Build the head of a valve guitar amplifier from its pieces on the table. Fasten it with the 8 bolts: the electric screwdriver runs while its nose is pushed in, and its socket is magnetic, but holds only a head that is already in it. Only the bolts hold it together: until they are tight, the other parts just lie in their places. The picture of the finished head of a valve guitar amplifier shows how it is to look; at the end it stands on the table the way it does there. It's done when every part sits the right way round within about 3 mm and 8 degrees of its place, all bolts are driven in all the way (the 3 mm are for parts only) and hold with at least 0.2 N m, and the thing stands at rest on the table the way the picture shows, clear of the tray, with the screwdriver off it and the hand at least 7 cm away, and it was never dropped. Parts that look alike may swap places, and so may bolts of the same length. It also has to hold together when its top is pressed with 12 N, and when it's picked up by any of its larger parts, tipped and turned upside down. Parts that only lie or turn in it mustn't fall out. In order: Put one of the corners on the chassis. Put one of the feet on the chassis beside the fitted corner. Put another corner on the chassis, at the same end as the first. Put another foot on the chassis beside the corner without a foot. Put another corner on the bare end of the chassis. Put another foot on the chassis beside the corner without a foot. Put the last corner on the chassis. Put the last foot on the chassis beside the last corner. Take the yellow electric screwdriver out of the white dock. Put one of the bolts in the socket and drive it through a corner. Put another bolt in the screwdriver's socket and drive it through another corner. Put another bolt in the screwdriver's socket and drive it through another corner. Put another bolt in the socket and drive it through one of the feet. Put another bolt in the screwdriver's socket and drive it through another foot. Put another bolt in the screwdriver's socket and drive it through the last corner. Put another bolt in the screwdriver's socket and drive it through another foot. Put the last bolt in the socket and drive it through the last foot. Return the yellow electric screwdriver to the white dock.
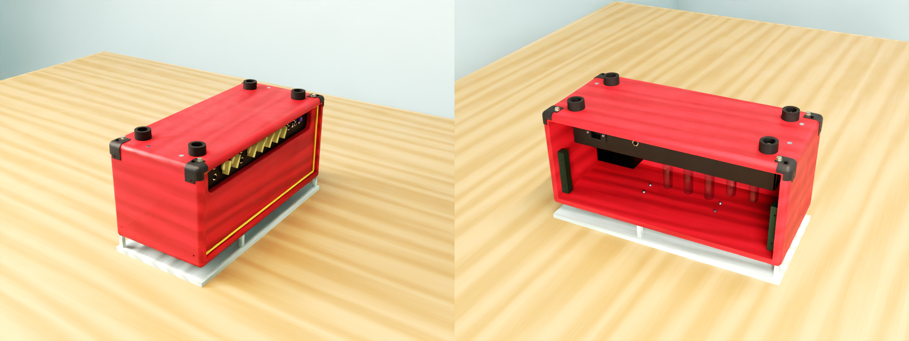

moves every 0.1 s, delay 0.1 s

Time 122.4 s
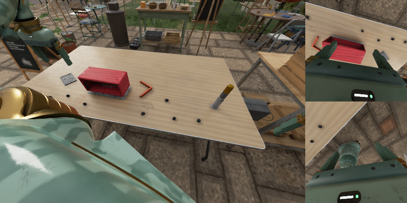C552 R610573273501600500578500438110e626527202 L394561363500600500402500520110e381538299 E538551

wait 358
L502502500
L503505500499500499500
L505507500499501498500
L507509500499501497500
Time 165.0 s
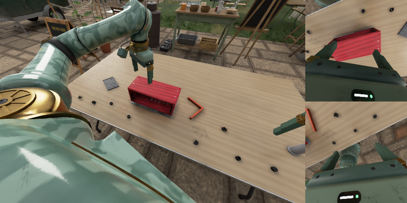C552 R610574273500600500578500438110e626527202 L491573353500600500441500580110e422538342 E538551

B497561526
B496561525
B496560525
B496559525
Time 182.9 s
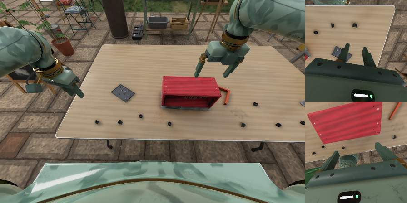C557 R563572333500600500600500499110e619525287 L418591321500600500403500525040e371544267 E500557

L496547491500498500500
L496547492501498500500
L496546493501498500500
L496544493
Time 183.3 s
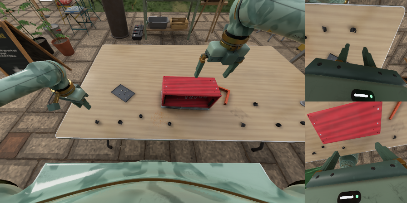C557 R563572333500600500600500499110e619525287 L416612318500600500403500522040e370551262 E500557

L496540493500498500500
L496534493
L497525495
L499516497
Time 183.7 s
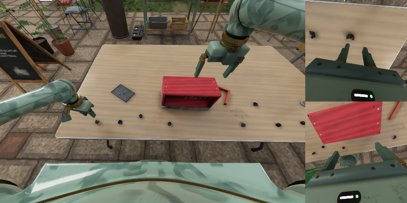C557 R563572333500600500600500499110e619525287 L414630315500600499402500520040e371556260 E500557

L500507498
hold
L500500500
L500500500
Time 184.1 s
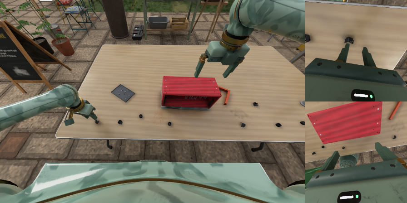C557 R563572333500600500600500499110e619525287 L414634314500600500402500520040e371558260 E500557

hold
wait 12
L499501500
L498505500501501500500
L497509500
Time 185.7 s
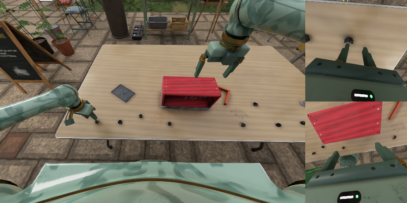C557 R563572333500600500600500499110e619525287 L414634314500600500402500520040e371558260 E500557

L498512500
L499512500
L499511500
L498509500
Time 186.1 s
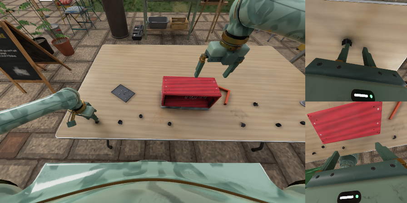C557 R563572333500600500600500499110e619525287 L413640314500600500402500521040e372560259 E500557

L498507501
L498505501
L499505500
hold
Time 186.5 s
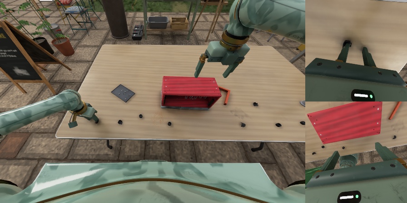C557 R563572333500600500600500499110e619525287 L412642315500600500402500521040e373561260 E500557

L500504499500500500500
hold
L499502499
L499499500
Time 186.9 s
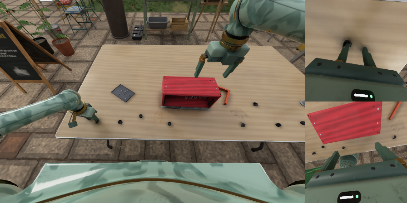C557 R563572333500600500600500499110e619525287 L412642315501600500402501521040e373561260 E500557

L498494500
L500487501
L503483500
L509483499
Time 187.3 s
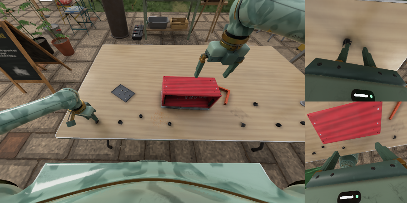C557 R563572333500600500600500499110e619525287 L412639315500600501402500521040e372560259 E500557

L515486497
L518489496
L517490496
L513492497
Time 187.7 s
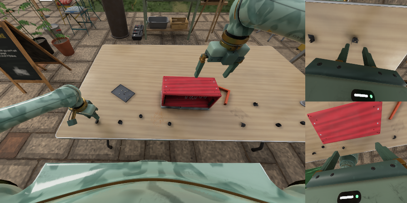C557 R563572333500600500600500499110e619525287 L418633314500600501402500521040e372559261 E500557

L507496499
hold
hold
hold
hold
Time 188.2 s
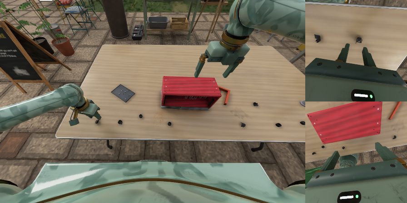C557 R563572333500600500600500499110e619525287 L421632314500600501402500521040e373560262 E500557

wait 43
L500500499500501500500
L500499499499504501500
L500498498497507503504
L501498497494514506500
L501499495492521509500
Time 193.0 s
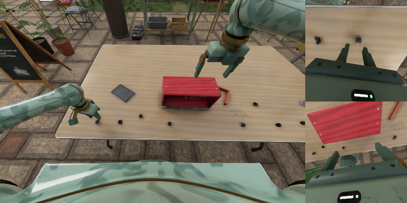C557 R563572333500600500600500499110e619525287 L421631313498600499403499526044e373560263 E500557

L502499495491527511500
L502499494489532513500
L502499495489534515500
L501500496489535516503
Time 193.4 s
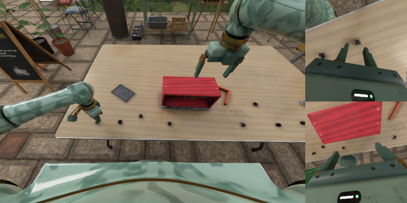C557 R563572333500600500600500499110e619525287 L421631311480598490422491561044e379563271 E500557

L500502497490535516500
L500504498491534516495
L501504499491533516500
L502504500492533516500
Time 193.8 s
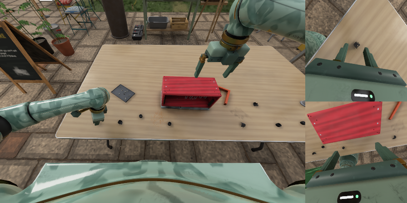C557 R563572333500600500600500499110e619525287 L422632310453588493465489593042e386567279 E500557

L502504500493530516500e516498519
L502504499494525514500e516492522
L501503500496518510500e513491518
L501503500497512507500e509494512
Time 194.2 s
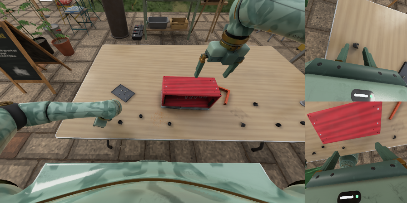C557 R563572333500600500600500499110e619525287 L423634310435575510511497599042e393567286 E500557

L500501500499506504500
L500500500500502501500
hold
L500500499
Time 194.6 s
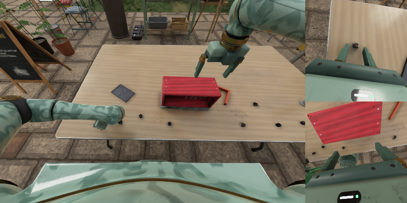C557 R563572333500600500600500499110e619525287 L423635310431571516523500597042e396565289 E500557

hold
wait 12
L499500500500500500490
L496504501
L492508501500499500500
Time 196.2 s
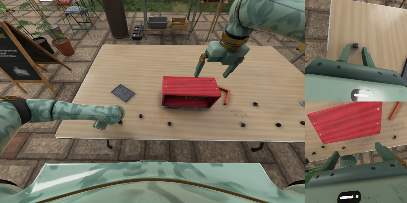C557 R563572333500600500600500499110e619525287 L422635311431571516522500597032e396566289 E500557

L490510501
L490509501
L494507500500500500500
L497504499
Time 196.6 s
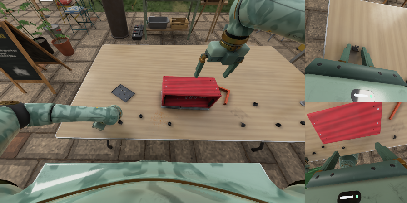C557 R563572333500600500600500499110e619525287 L418639311431571515521500598032e394567286 E500557

hold
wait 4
L500500500
L499501500
L500502500
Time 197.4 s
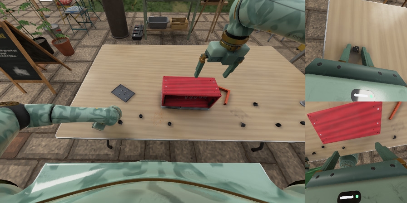C557 R563572333500600500600500499110e619525287 L418640311431571515521500598032e394568286 E500557

L500502500
L500502500
L500501499
L500500500
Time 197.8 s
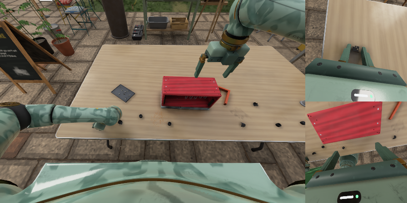C557 R563572333500600500600500499110e619525287 L418641311431571515521500598032e394568286 E500557

L500500499
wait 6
L501499499
L501498499
hold
hold
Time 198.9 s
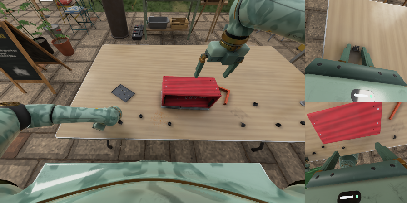C557 R563572333500600500600500499110e619525287 L418641311431571515521500598032e394568286 E500557

L500499500500500500497
L500500500500500500509
L500500500500500500497
hold
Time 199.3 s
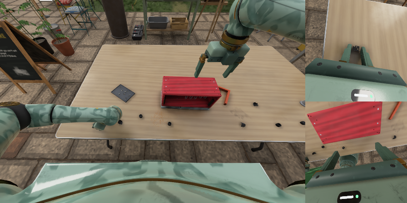C557 R563572333500600500600500499110e619525287 L418641311431571515521500598031e394568286 E500557

L500499500500500500497
hold
L500499500500500500497
hold
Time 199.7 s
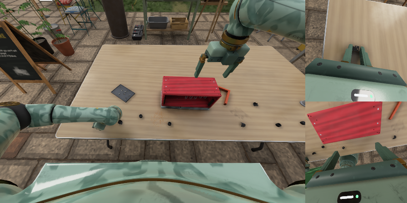C557 R563572333500600500600500499110e619525287 L418640311431571515521500598023e394568286 E500557

hold
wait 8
L500499500500500498500
L500498500499500494500
L500498499497500486500
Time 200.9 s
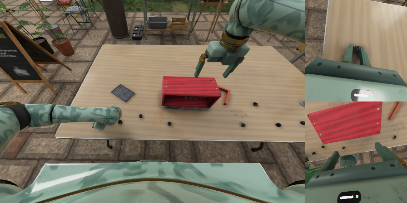C557 R563572333500600500600500499110e619525287 L418640311432572515521500598020e393568285 E500557

L500498499495500478500
L501497499494500473500
L502497499494500471500
L502497499494500470500
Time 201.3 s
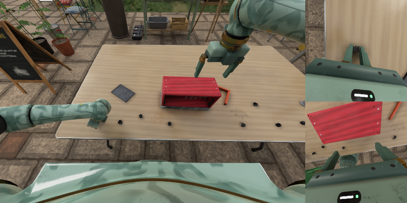C557 R563572333500600500600500499110e619525287 L419640311455589509521501598020e383562277 E500557

L501498499494500470500
L500498500494500470500
L500498500494500470500
L500499500494500470500
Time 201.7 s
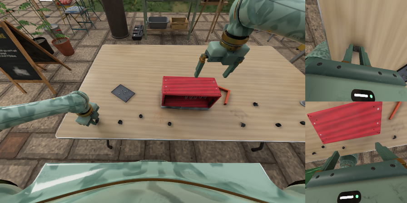C557 R563572333500600500600500499110e619525287 L419639311496600499522502598020e373555265 E500557

L501500501494500470500
L500500501494499470500
L500500501495499471500
L500501501496499475500
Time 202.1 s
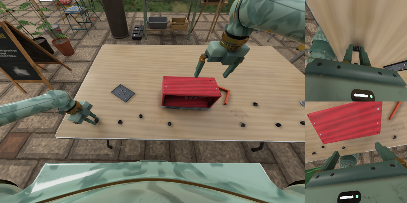C557 R563572333500600500600500499110e619525287 L420639311538592489523502597020e370553260 E500557

L501502500497499482500
L501502500499500491500
L501502500500500497500
hold
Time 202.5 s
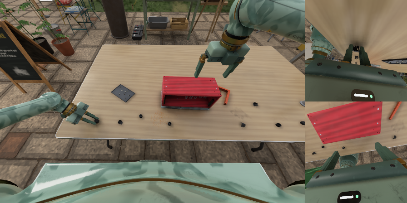C557 R563572333500600500600500499110e619525287 L420640311561578486522500598020e371556260 E500557

L500500499500500500518
hold
hold
hold
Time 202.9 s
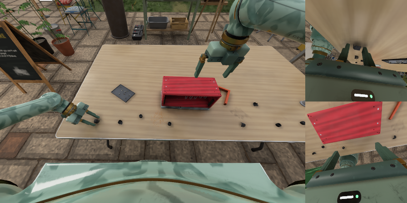C557 R563572333500600500600500499110e619525287 L420640311562577486522500598038e371557260 E500557

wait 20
L500498500
L500495500500500501500
L501492499500500503504
L502490499502500508500
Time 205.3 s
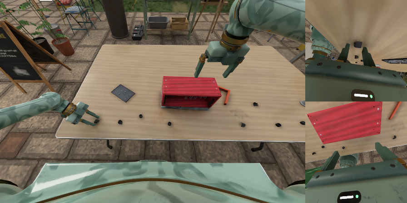C557 R563572333500600500600500499110e619525287 L420639311561578486522500598038e371556260 E500557

L502490499503501514500
L502491499504502520497
L501493499505502525500
L501495499506502529500
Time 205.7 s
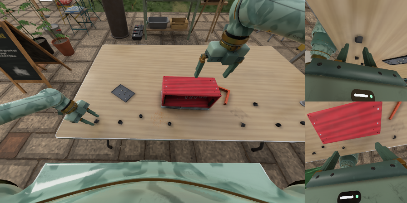C557 R563572333500600500600500499110e619525287 L420635311545589488523501597039e369552259 E500557

L501497499507502531500
L501498500507501531500
L500498500507501531500e514510527
L500498500507502532506
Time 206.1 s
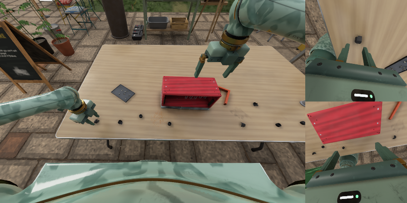C557 R563572333500600500600500499110e619525287 L421634310503600498525502597039e371552264 E500557

L500499500507502530500
L501500500506502527497
L501501500504501522500
L501501500503501516500
